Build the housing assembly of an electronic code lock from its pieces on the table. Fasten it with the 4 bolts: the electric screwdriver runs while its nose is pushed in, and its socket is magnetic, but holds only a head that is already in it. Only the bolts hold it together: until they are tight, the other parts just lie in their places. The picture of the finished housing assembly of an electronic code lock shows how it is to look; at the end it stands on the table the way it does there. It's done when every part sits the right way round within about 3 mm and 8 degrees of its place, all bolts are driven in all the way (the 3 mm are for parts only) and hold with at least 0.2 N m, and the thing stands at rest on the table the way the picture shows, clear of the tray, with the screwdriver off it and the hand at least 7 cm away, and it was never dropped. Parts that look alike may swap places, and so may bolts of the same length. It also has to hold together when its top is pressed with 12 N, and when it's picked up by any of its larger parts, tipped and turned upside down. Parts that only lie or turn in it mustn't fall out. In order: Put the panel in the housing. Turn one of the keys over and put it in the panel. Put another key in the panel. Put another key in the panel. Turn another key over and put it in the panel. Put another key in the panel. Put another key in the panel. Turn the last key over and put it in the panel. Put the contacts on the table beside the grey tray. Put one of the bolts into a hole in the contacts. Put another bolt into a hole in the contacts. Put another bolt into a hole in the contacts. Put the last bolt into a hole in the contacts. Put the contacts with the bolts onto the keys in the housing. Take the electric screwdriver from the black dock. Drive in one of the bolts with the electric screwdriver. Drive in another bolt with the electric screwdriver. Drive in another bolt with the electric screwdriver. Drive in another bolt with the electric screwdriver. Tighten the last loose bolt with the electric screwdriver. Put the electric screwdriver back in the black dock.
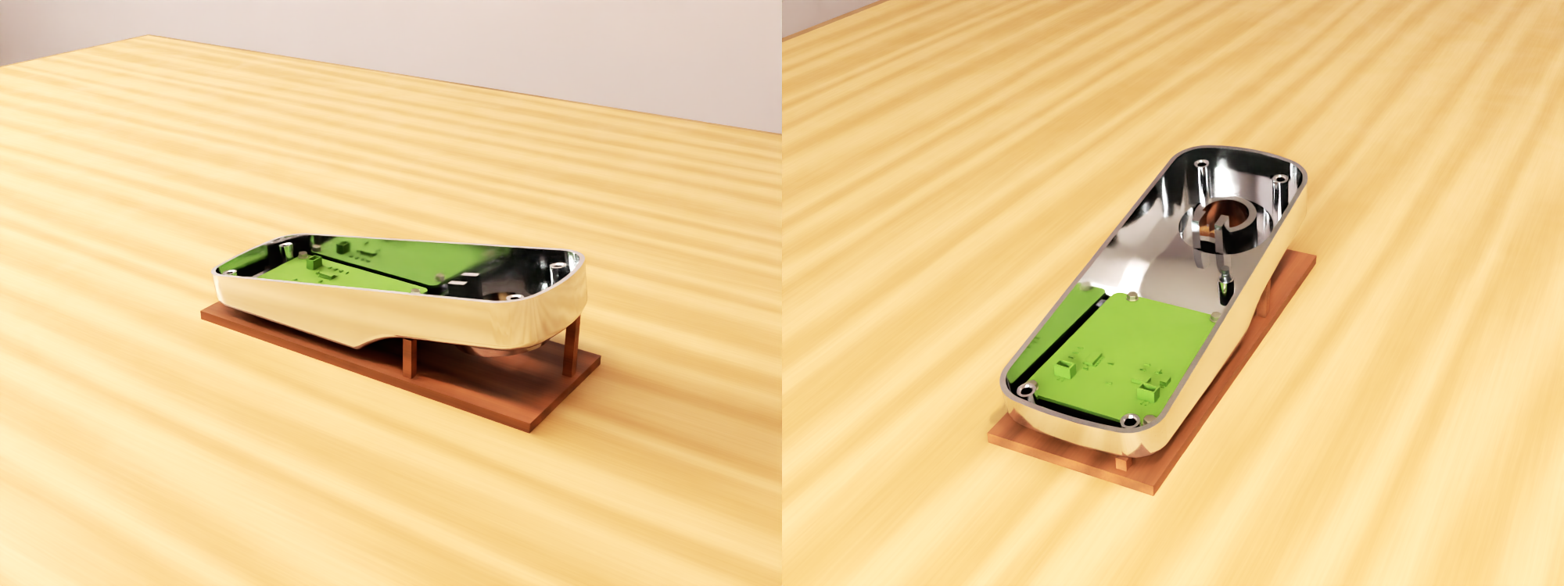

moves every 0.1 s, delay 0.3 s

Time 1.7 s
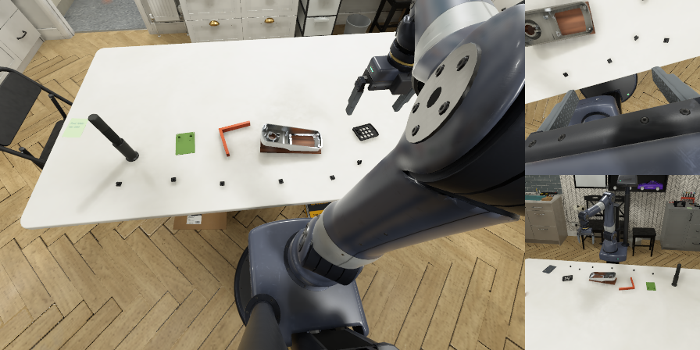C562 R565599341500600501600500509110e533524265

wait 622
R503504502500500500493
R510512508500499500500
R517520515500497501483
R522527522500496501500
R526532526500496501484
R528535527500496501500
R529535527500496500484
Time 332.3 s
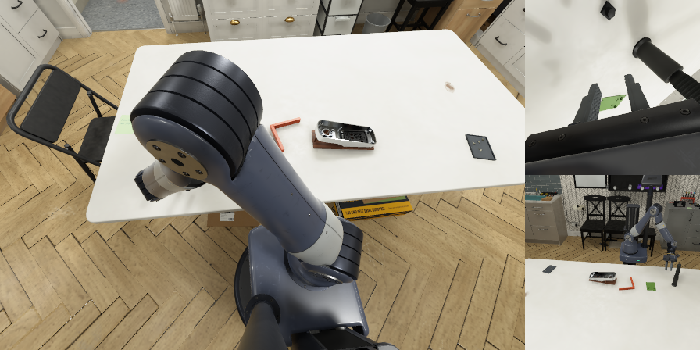C562 R440651338504576565417466545037e486537285

R486516496502488490500
R495513498500495496496
R499504499500498499500
hold
hold
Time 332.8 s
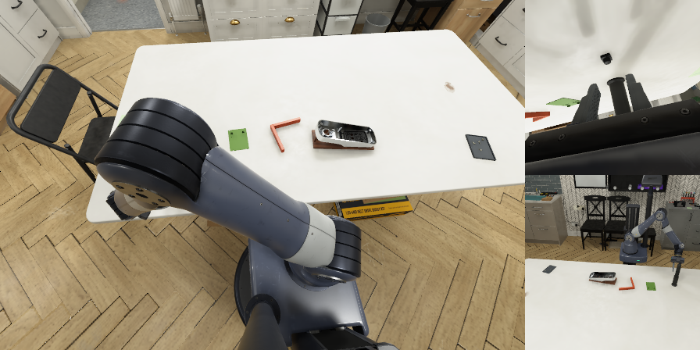C562 R422656335504572570400500505040e471547283

hold
R501500500
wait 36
R501500500500500500497
R501506501500500500496
R501513501
R502516501500500501497
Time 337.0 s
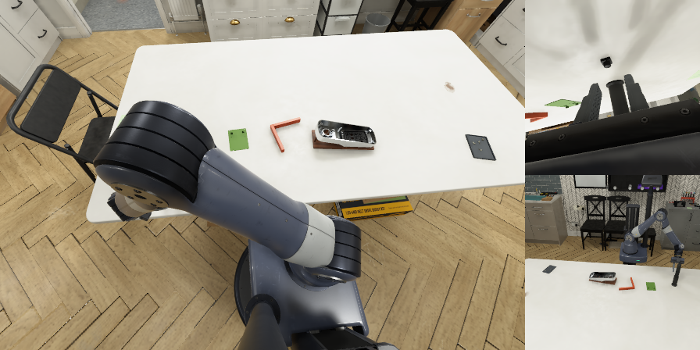C562 R424657334503572570400500504036e472548282

R503514502
R502510502500499500497
R501507501
R501503501500500500497
hold
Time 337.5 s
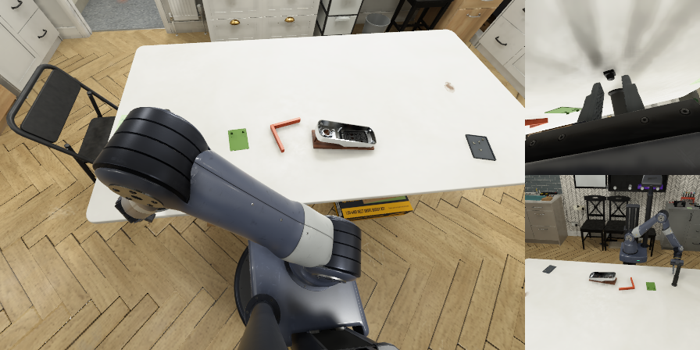C562 R425663334502572570400500504029e469551283

hold
R501499500500500500497
hold
R501500500500500500497
hold
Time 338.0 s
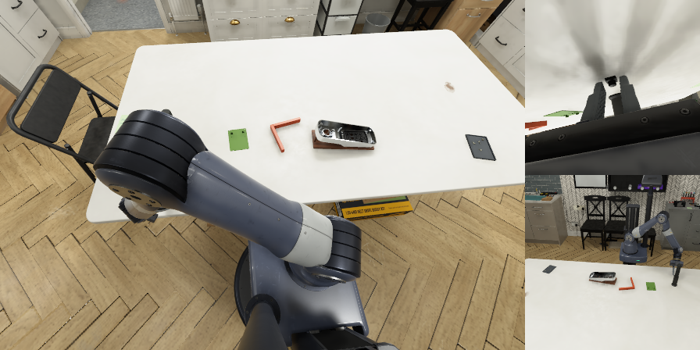C562 R425665335502572570400500503023e468552283

R500499500500500501497
hold
R501499500500500500497
hold
hold
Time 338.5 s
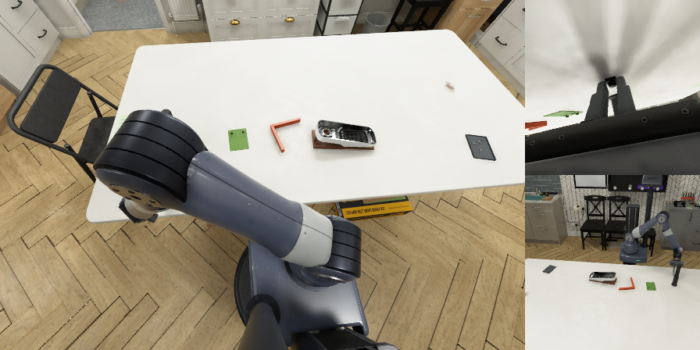C562 R425665335502572570400500503015e468552283

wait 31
R502496500499500500500
R506488501497500501500
R515484505491501501500
R530490508480501502500
R539496510473501503500
R540498511473502504500
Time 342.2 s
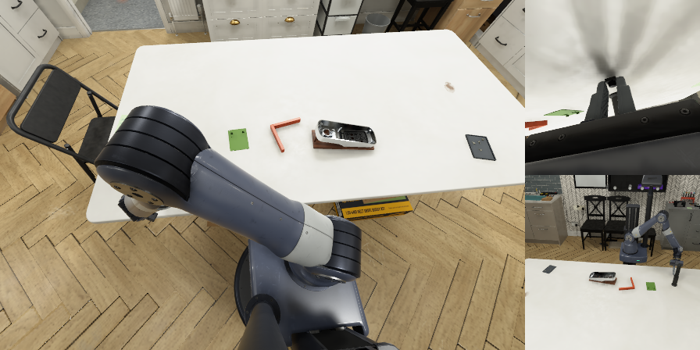C562 R426663335502573568400499503015e471550284

R537500510474502504500
R535500508475501503500
R536500509474501503500
R539500510472502503500
R543500512469502503500
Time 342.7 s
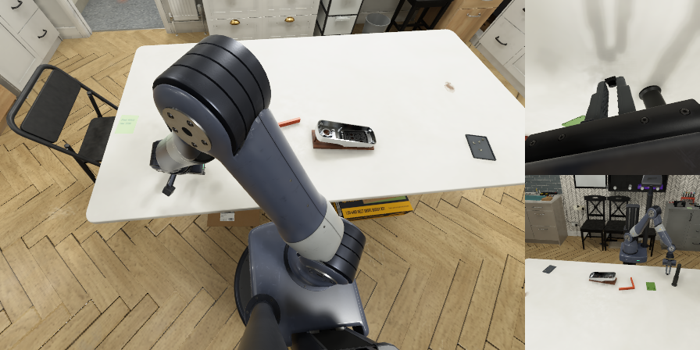C562 R444660340498595531400496507015e489538295

R545499512468502503500
R545498511468502503500
R545499511468501502500
R542502511471501502500
R535507509476501501500
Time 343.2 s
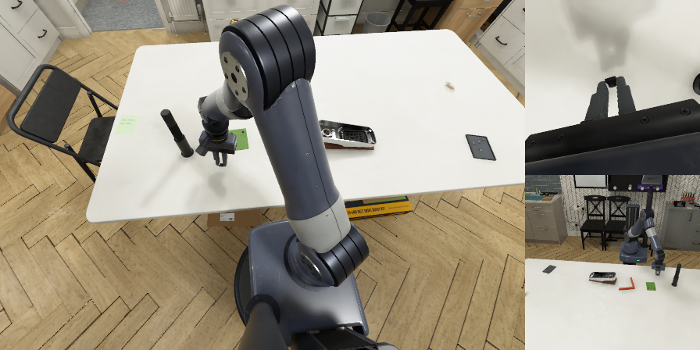C562 R466660347493597478401496514015e503540314

R526511506483501500500
R513512503492500500500
R504509500
hold
hold
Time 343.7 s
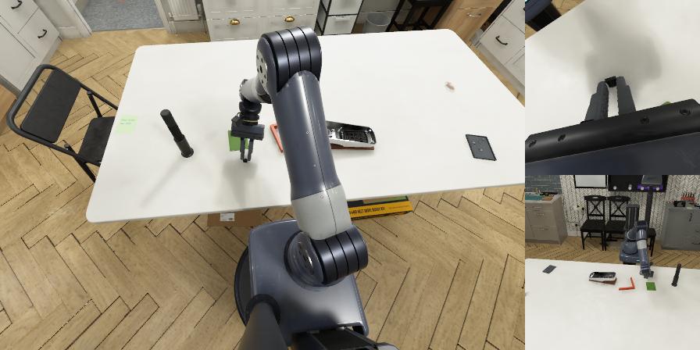C562 R486663352488576436402500518015e512557336

R501500500
hold
hold
R500499499500500500511
hold
hold
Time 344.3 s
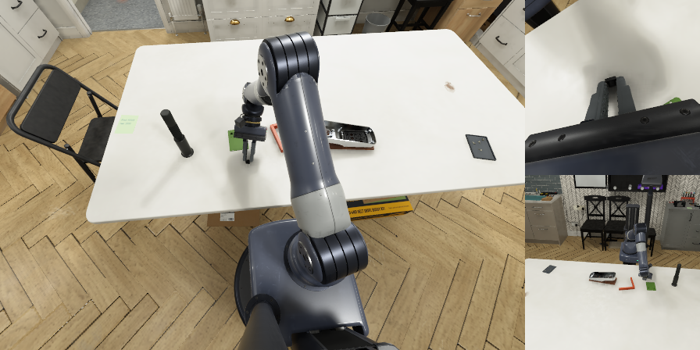C562 R487666353488575435401500517015e512559338

hold
R501498499501500500500
R501490499503500499500
R501483499508500499505
R501485500520500497500
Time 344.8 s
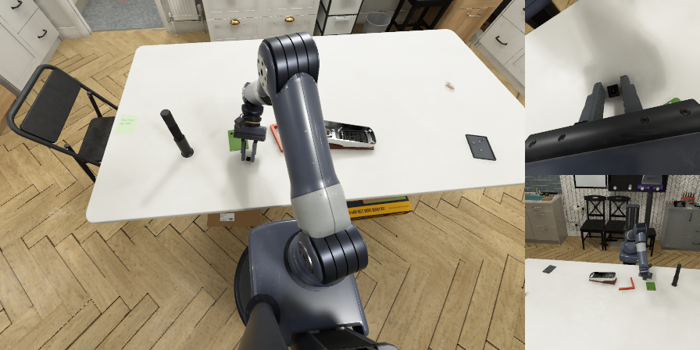C562 R487666353489575435401500517026e512559338

R501490502531500495503
R500493503534500494500
R501496503534500494500
R502497503528499495500
R501497502519499497500
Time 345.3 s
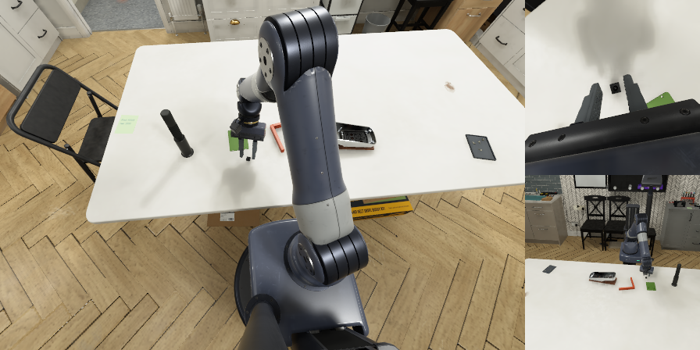C562 R487659353494593464402500517034e513545325

R500498501510500499500
R501499500503500500505
hold
hold
R500499500500500500497
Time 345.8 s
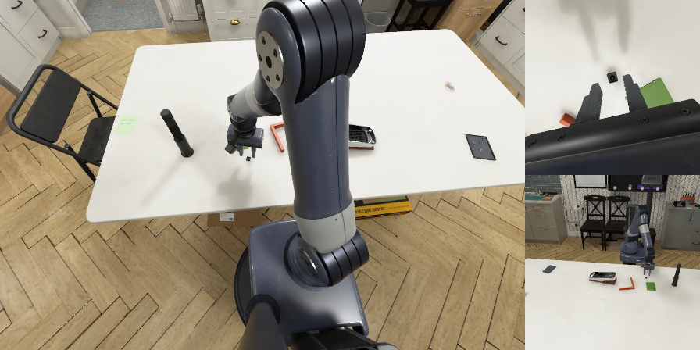C562 R487658355500600501401500517034e513534309

hold
hold
R501500499
hold
hold
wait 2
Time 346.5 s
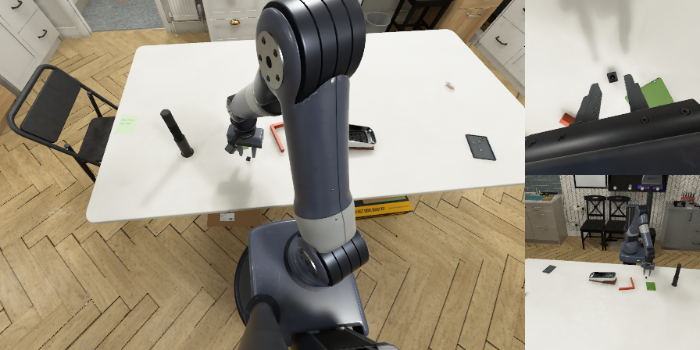C562 R487658355500600501401500517036e513534308

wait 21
R501499500500503500500
R501499500500512500500
R501498500500523500500
R500497500500532500500
R500497500501539499500
R501497499501542499500
R501497499500542500500
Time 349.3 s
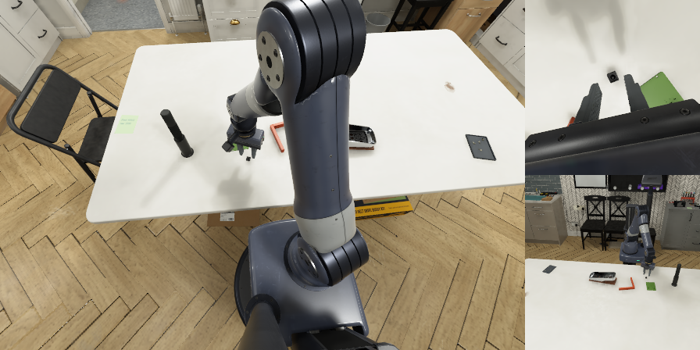C562 R487658355500600500406500535036e513533308

R501497500500543500500
R501497500500544500500
R501497499500543500500
R501497499500543499500
R501497500500542499500
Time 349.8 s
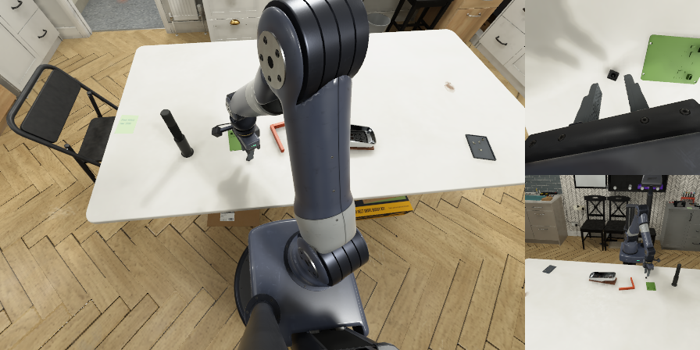C562 R487657355500600500458500591036e513533308

R501497500501542500500
R501497500501543500500
R501497499500543500500
R501497500500543500500
R501497500500542500500
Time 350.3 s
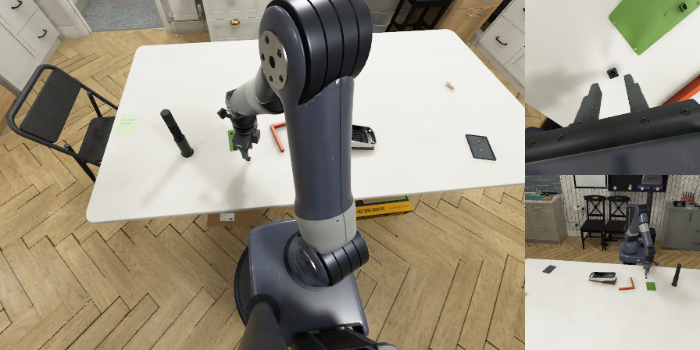C562 R487655355501600500537500593036e514532307

R501497500500542499500
R501498500501543499500
R500499499501542500500
R500501499500537500500
R501509500500524500500
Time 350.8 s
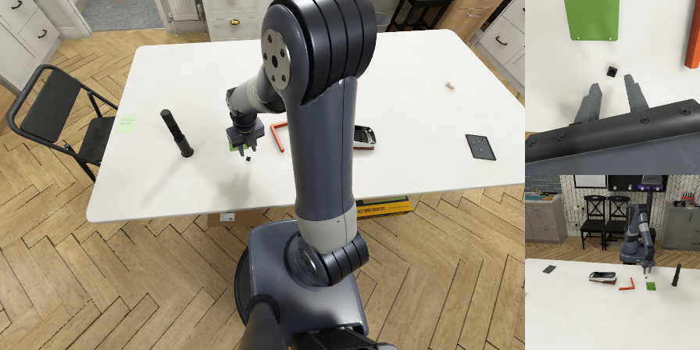C562 R488654355500600499593500537036e514532306

R502515500500512500500
R501510500500505500500
hold
R501500499
R501500499
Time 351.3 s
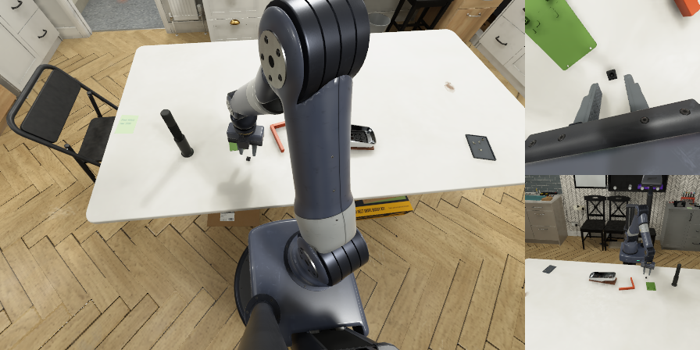C562 R488657355500600499599500483036e513534309

hold
hold
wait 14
R501499500500500500497
R500505500500500500508
R500515500500500501508
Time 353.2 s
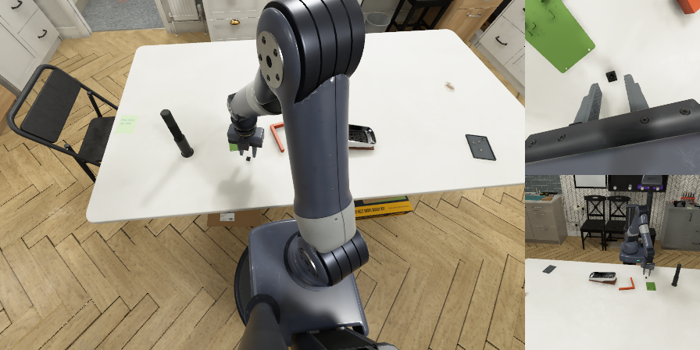C562 R488658355500600499598500482036e513534309

R500519500
R500514500501499500497
R500509499501499500500
R500503499500500501497
hold
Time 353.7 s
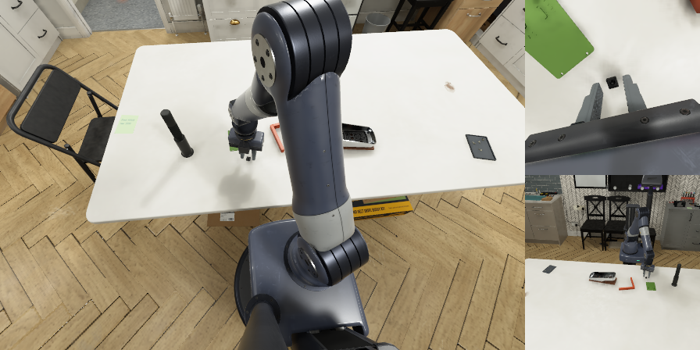C562 R487664355500600499598500482030e511536312

R501499500500500500497
hold
R501500500500500500497
hold
R500499499500500500497
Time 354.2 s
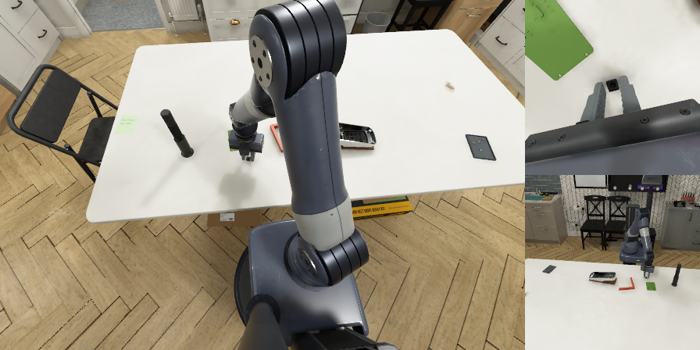C562 R487666355499600499598500483023e510537314

R500499499
R501499500501500500497
hold
R501500499500500500497
hold
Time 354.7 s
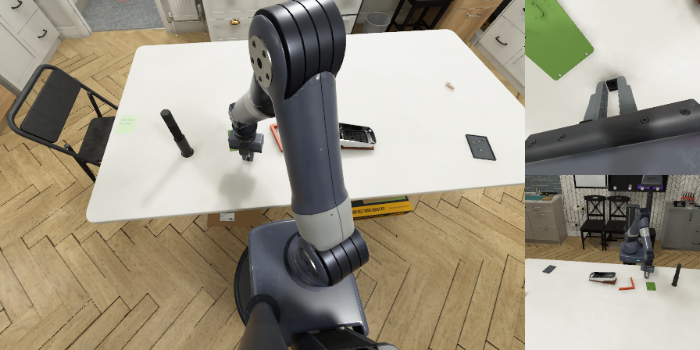C562 R487666355500600500598500483015e510537314

hold
R500499499500500500496
R500499499500500500508
hold
R501500500
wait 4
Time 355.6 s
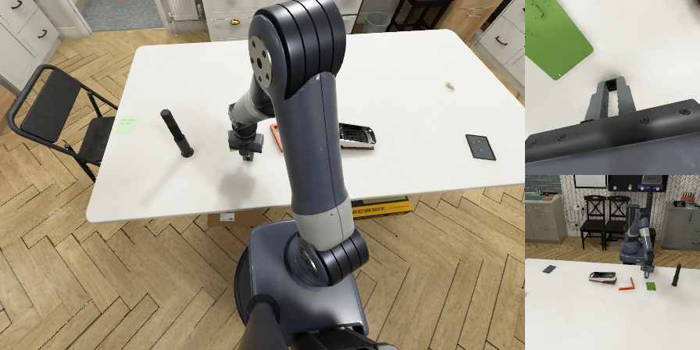C562 R487666355500600500598500483015e510537314

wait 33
R503493500
R507483499
R518479497500499500500
R535483494501499500500
R547489492501499500500
R551491491501498500500
R553492491501498500500
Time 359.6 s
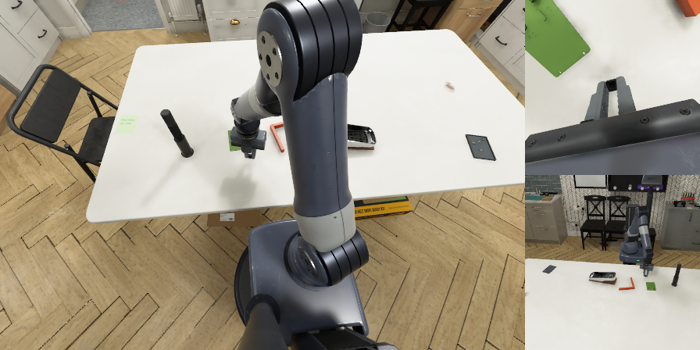C562 R491660355500600500599500483015e514534310

R552494492501498500500
R553494495501498499500
R555492498501498499500
R555492502502498499500
R553493504502498499500
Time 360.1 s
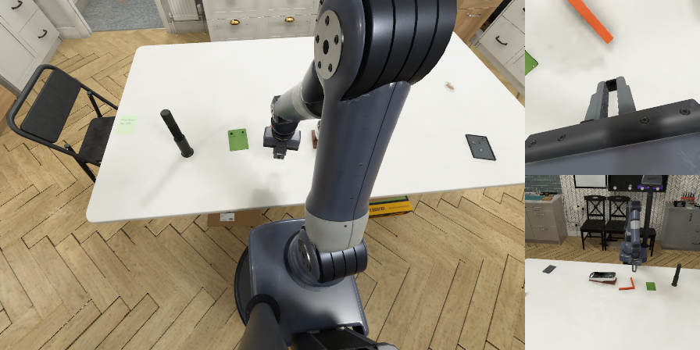C562 R518655350499600502599502486015e528528302

R551493507503498499500
R551493511503499499500
R549494514503499499500
R549494517504498499500
R548493520504498499500
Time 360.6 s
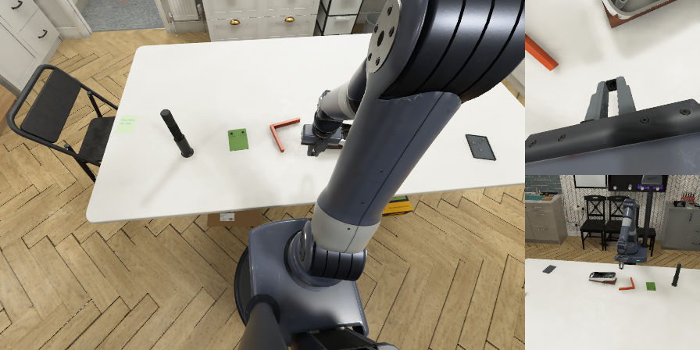C562 R547651352499600506599502490015e540526298

R549492522504498499500
R548492522505498499500
R548492522505498499500
R545499521504499499500
R541510520504499499500
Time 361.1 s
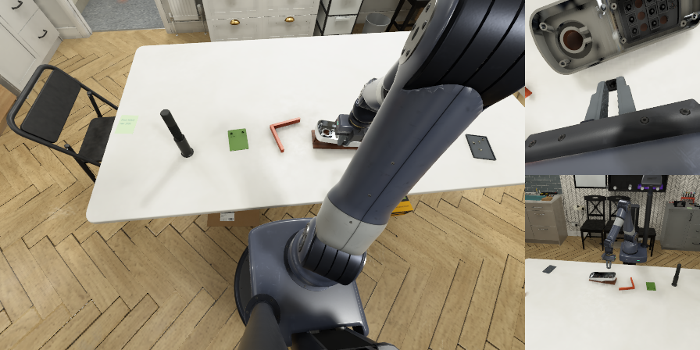C562 R574648361500599513600501493015e550528301

R531519515503499499500
R514523507
R502519502
R499509500501500500500
hold
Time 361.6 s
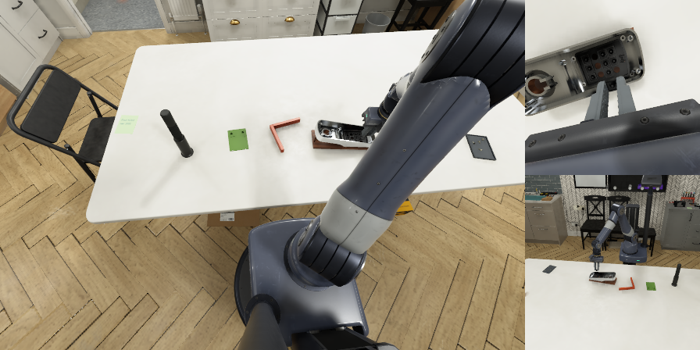C562 R597650372500598520600500496015e563535309

hold
hold
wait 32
R500503500501500500500
R500511502503500500500
R500516502504500500500
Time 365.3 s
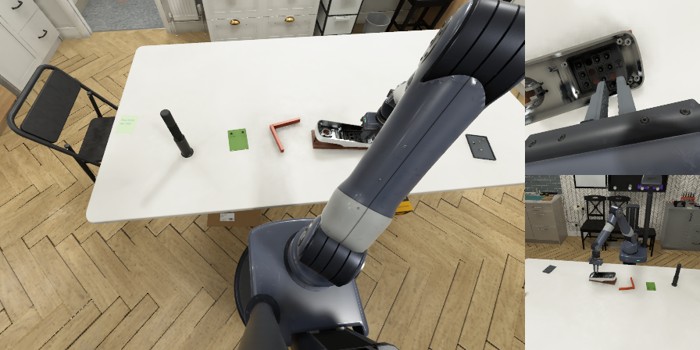C562 R597655372501598521600500496015e565537311

R501513501503500500500
R501508500502500500500
R500504500
R499501500
R499500500
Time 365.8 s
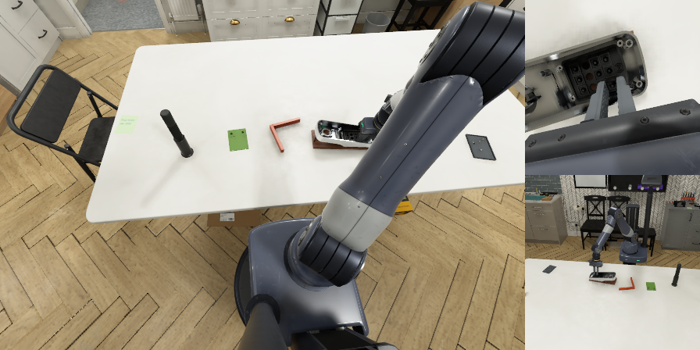C562 R598661373501597525600500496015e567540313

R500500500
R501500500499500500500
R500500499497500500500
R499500499495500499500
R500500499493500499500
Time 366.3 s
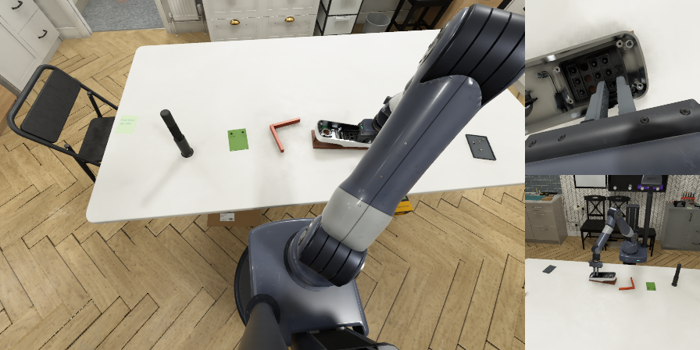C562 R598662373501597525600500496015e567540314

R500500499492500499500
R500500499491500498500
R501500500490501498500
R501500501490501498500
R500500501492500499500
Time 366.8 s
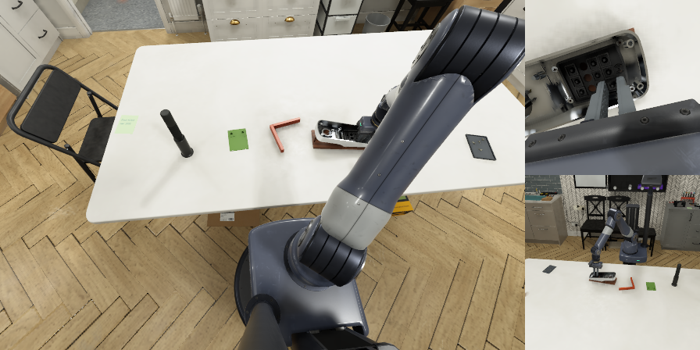C562 R598663373502599514600499496015e567542317

R500500500495500499500
hold
hold
hold
hold
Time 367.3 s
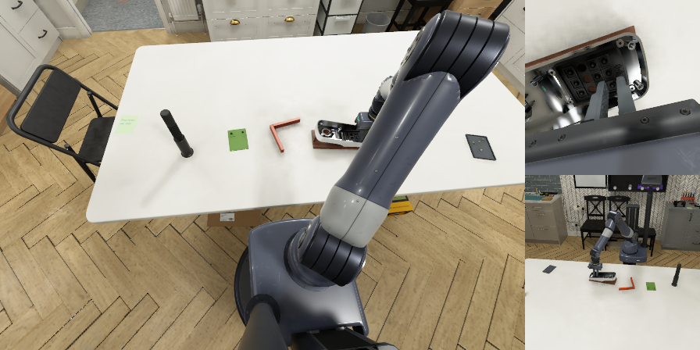C562 R598663373504600499600496496015e566545321

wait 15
R500500500500500500515
R500500500500500500505
hold
hold
R500496499
R500489499
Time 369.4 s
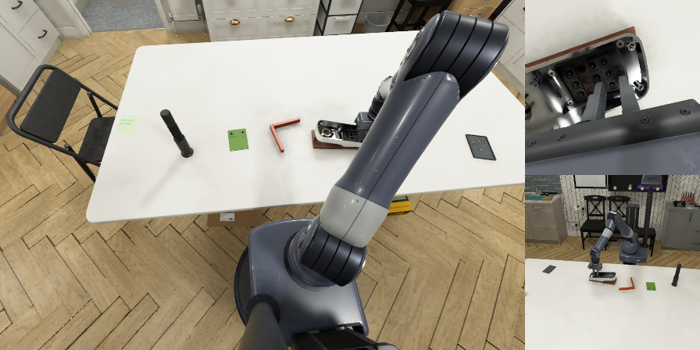C562 R598663374504600499600496496020e566545321

R500481500
R500478500
R499480499
R499489499
hold
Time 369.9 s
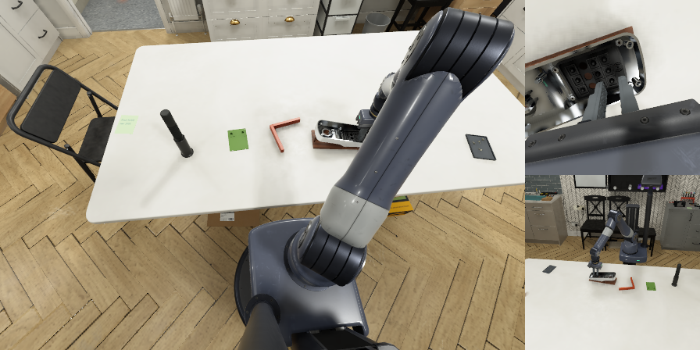C562 R598659374504600499600496496020e565543320

hold
R500500499
hold
hold
hold
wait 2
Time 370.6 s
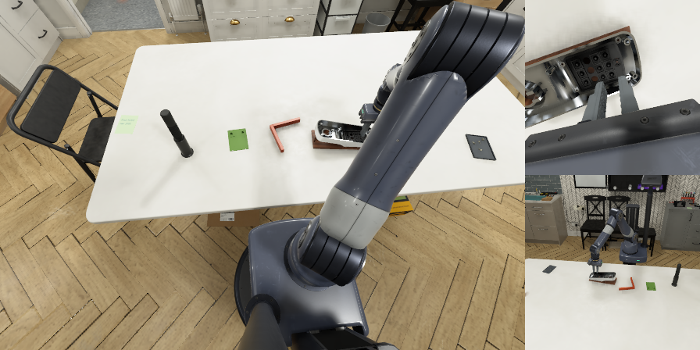C562 R598653373504600499600496496020e563541317

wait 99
R500499499
R499490500
R498478500500501500500
R488472502501504500500
R473471503501509500503
R461480504500513500500
R454491505501516501500
R450500505501517501495
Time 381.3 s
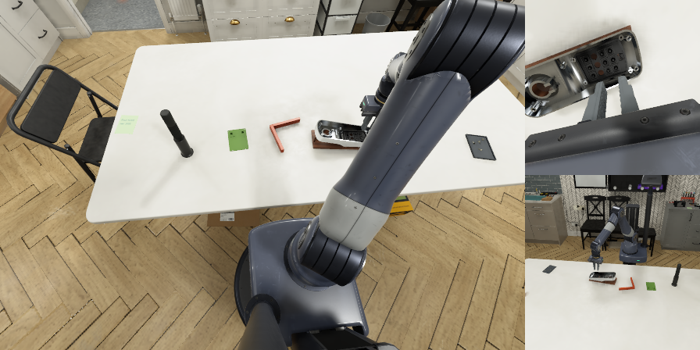C562 R594644374504600500600496492020e560538314

R449502506501517501500
R448503505501517501500
R448504504501517501500
R449503504501517501500
R449501505501517501500
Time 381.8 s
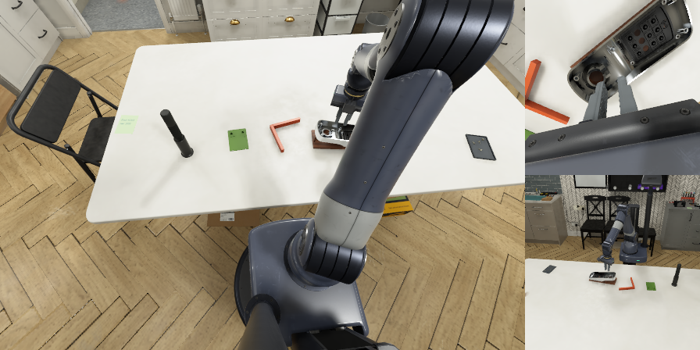C562 R568641378503600501592498462018e549533312

R449501506501517501500
R448502506501518501503
R449504506501517501500
R448504505501517501494
R448503505501517501500
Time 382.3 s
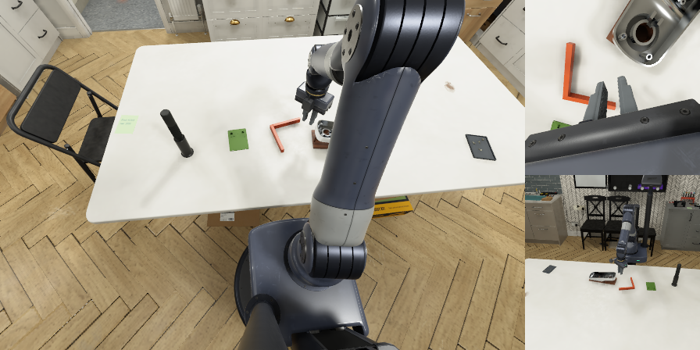C562 R539643381502600501575500434019e537533313

R450503505501517501497
R450503504501517501500
R449501504501517502500
R449501505501517502500
R450503506500517501500
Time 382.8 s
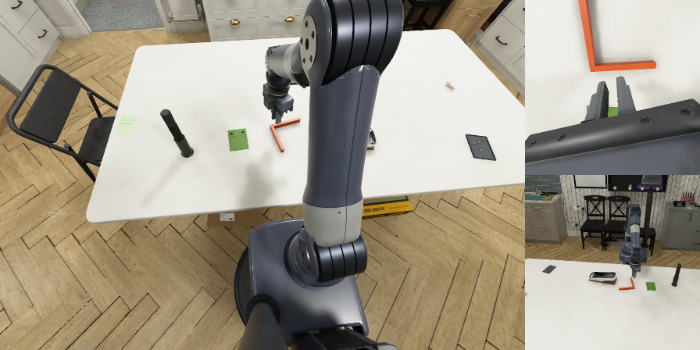C562 R511645384501600502550501413015e526535316

R455511506500516501503
R461520505501514501500
R476524502501509501495
R489524500
R498516499500501501500
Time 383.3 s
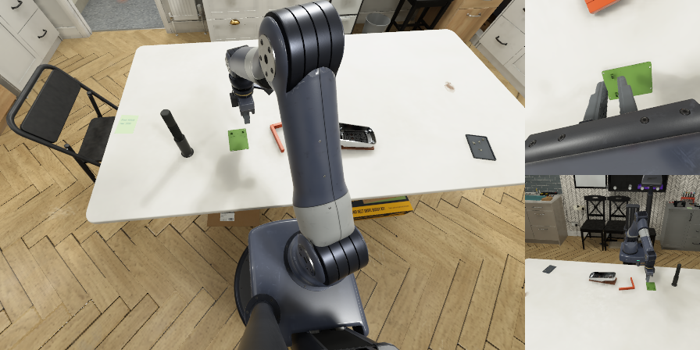C562 R484649387500600502521502402018e513542321

hold
R502500500
R501499500
hold
hold
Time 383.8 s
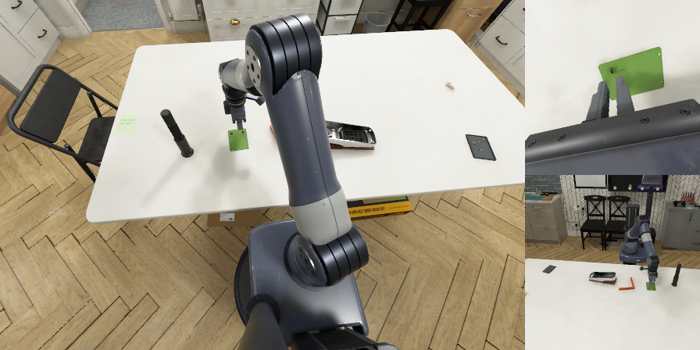C562 R479657387499600503515503401013e508547325

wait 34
R501501499
R501511499
R501520499
R501519499
R501513499
R501507499
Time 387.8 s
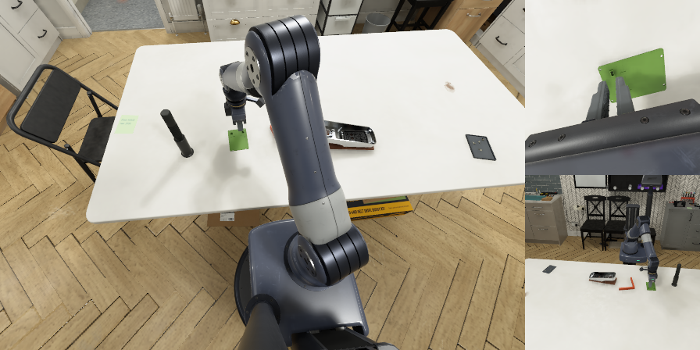C562 R479661387499600503515503401013e507548326

hold
hold
R501498499501500501496
hold
R501499500500500500500
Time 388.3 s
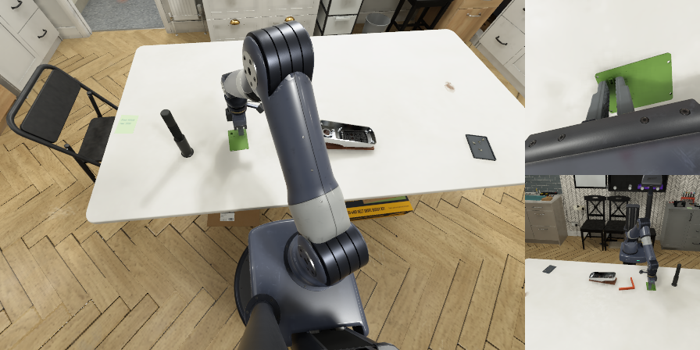C562 R479666387499600503515503401013e506551329

R500500500500500500497
hold
hold
R501499499
hold
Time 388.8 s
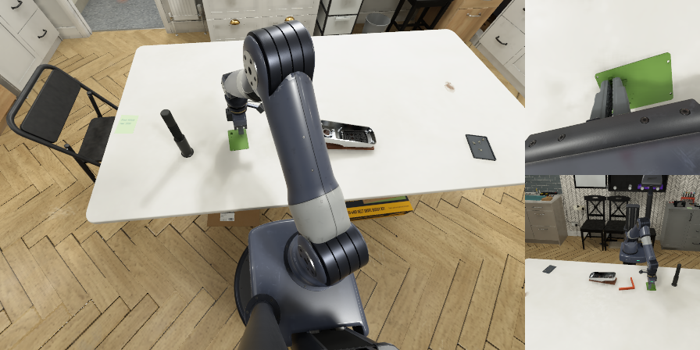C562 R479666387499600503515504401005e507551329

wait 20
R501494499
R501484500
R500472500
R499461499
R500455498
R501454499
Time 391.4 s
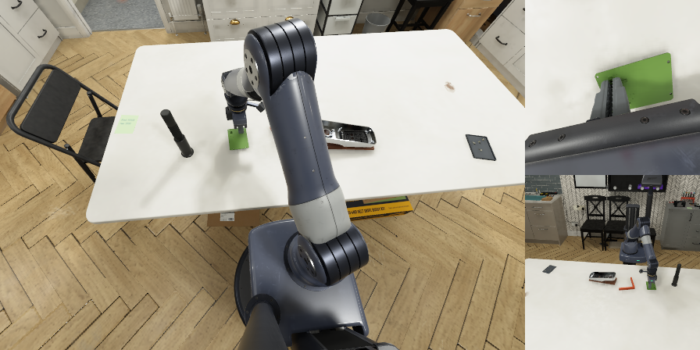C562 R479663387499600503515504401005e507550327

R502460500
R502470501
R501481500
R501490500
hold
